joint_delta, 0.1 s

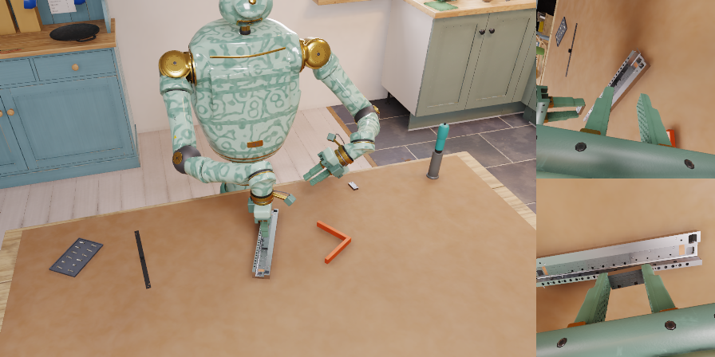R joints 53 7 -46 76 89 -131 21, 512 -59 104, -4 6 -100, 95 -32 -6, 40. L joints 23 39 -25 111 121 -99 -109, 379 132 157, -14 -77 -62, -13 64 -76, 30. Torso joints 341. Base. Camera 1578 -330 1108, -78 21 -60, 27 96 -1

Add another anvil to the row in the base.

R498483490424386589431493 L460570508556453479533500 B500500500
